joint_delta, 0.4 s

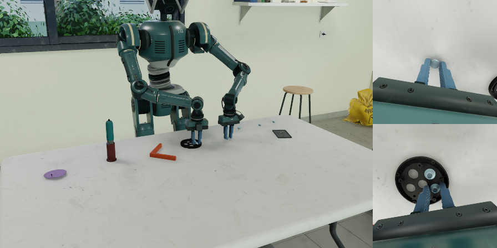R joints 44 4 -75 67 -136 82 -110, 426 19 780, -1 0 -100, 16 99 0, 23. L joints 42 40 -73 88 -126 74 49, 425 213 779, 0 0 -100, 2 -100 0, 21. Torso joints 491. Base. Camera 1935 -759 1491, -85 40 -34, 43 90 1

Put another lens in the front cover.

R502502501508502506503503 L500500500500500500500496 B500500500
